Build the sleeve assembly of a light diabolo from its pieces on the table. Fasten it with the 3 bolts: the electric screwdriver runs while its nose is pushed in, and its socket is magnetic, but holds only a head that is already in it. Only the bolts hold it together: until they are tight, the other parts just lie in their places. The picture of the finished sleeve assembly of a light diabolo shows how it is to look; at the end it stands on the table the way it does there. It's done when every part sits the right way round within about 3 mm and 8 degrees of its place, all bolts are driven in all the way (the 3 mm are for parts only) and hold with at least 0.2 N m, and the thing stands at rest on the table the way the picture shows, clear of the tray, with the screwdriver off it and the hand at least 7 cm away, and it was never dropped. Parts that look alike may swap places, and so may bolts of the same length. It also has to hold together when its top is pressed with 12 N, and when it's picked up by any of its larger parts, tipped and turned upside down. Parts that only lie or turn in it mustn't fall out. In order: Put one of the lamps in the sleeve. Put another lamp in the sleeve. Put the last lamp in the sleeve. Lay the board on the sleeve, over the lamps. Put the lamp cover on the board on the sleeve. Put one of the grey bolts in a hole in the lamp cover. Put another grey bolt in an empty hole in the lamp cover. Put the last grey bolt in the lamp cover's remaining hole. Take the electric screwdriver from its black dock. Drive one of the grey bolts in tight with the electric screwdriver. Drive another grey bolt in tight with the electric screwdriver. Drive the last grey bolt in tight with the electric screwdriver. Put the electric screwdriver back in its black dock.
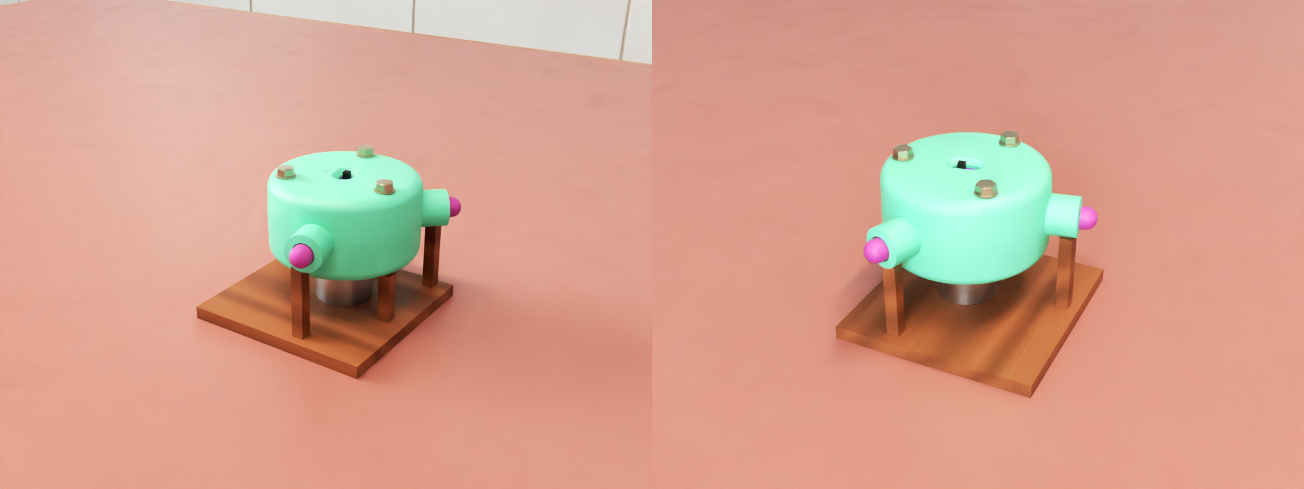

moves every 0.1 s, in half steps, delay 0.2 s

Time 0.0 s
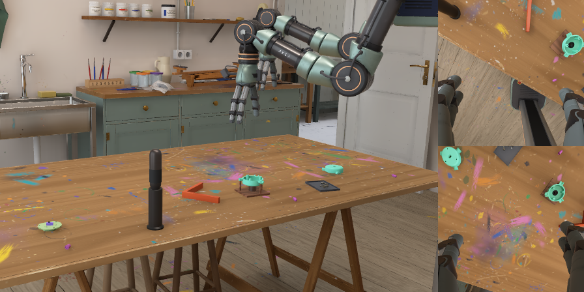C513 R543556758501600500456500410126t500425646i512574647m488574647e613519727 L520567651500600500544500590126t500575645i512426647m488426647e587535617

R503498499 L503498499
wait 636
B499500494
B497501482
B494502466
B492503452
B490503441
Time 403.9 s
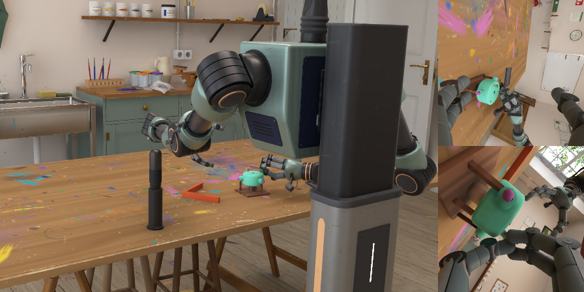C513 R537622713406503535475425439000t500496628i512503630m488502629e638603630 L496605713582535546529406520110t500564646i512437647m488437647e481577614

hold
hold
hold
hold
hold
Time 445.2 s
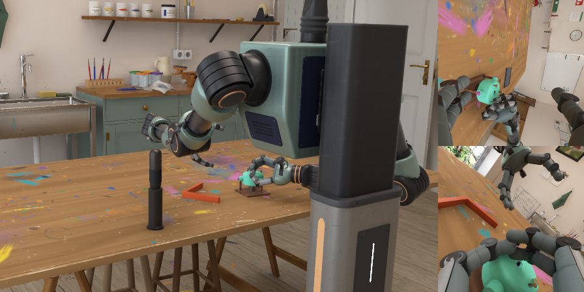C513 R527622703406503535523430568000t500497628i512503629m488503630e630607621 L496605713582535546529406520110t500564646i512437647m488437647e481577614

Rt500496502i500504501m500503501
Rt500493502i500506501m500505501
Rt500493502i500506501m500505501
hold
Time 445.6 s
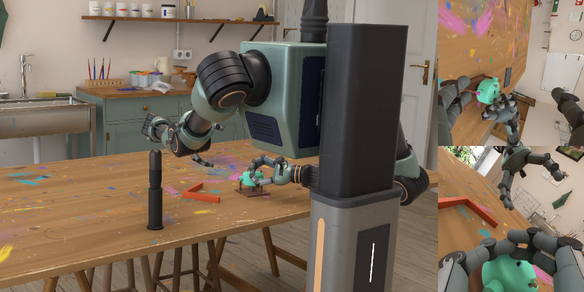C513 R527622703406503535523430568000t500495629i512505630m488505630e630607621 L496605713582535546529406520110t500564646i512437647m488437647e481577614

Rt500498500
hold
Rt500499500i500501500m500502500
Rt500498500i500502500
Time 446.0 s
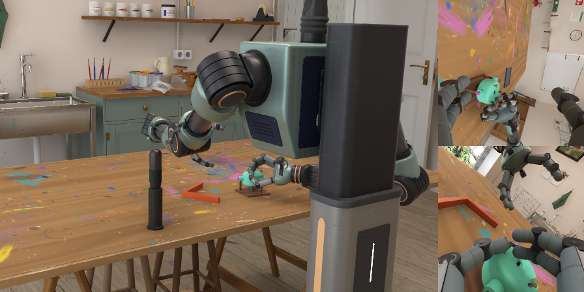C513 R527622703406503535523430568003t500489630i512510631m488509631e630607621 L496605713582535546529406520110t500564646i512437647m488437647e481577614

hold
Rt500499500i500501500
Rt500499500i500501500m500502500
Rt500499500i500502500
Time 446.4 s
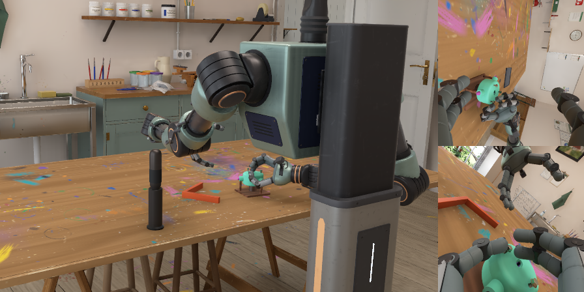C513 R527622703406503535523430568006t500488630i512511631m488511631e630607621 L496605713582535546529406520110t500564646i512437647m488437647e481577614

hold
Rt500499500i500501500
Rt500498500i500501500m500501500
R499496497t500498500i500502500m500502500
R499494497
R501488498i500501500
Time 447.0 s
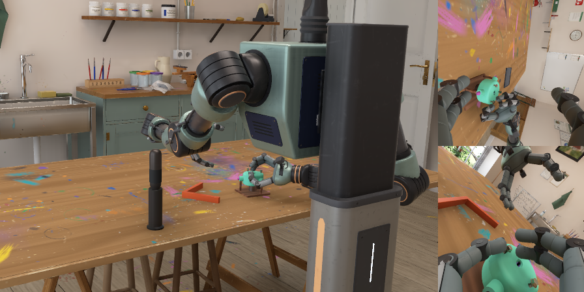C513 R527622703406503535523430568010t500486630i512513631m488513631e630607621 L496605713582535546529406520110t500564646i512437647m488437647e481577614

R503484497
R506478496
R510478495
R508478495
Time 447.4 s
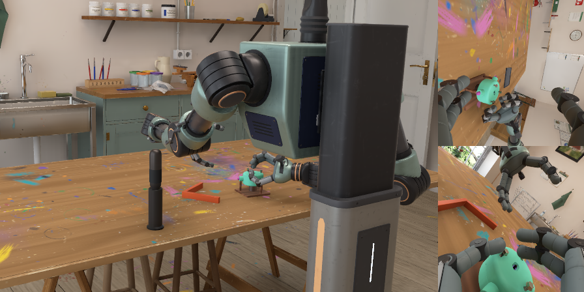C513 R527620703406503534523430568012t500485630i512514631m488514631e631607621 L496605713582535546529406520110t500564646i512437647m488437647e481577614

R507484494
R502488494
hold
hold
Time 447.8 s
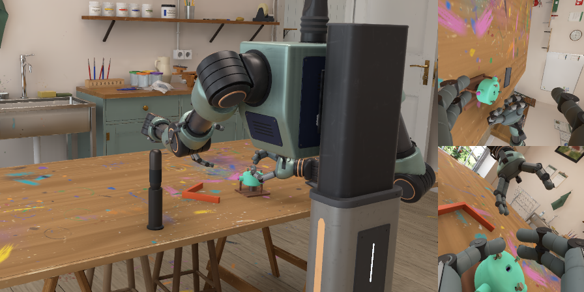C513 R529617702406503534523430568012t500485630i512514631m488514631e634605622 L496605713582535546529406520110t500564646i512437647m488437647e481577614

hold
hold
R501498498
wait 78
R501492498 L501490496
R501478498e497480501 L501478496e497476501
R499460497e496462499 L501462498e497456501
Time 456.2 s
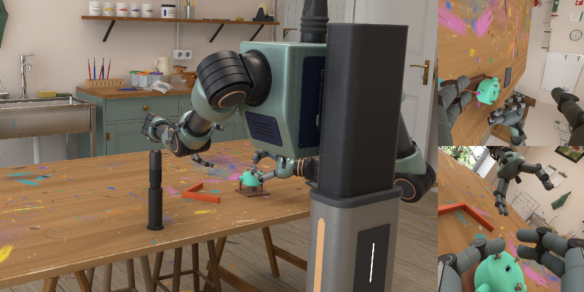C513 R529616702406503535523430568012t500485630i512514631m488514631e635605622 L496605713582535546529406520110t500564646i512437647m488437647e481577614

R499448496e494448498 L499446497e497440503
R499440496e496442499 L499440496e497436501
R501438498e496436501 L499438496e497432501
R500436500e494432500 L501436496e498430499
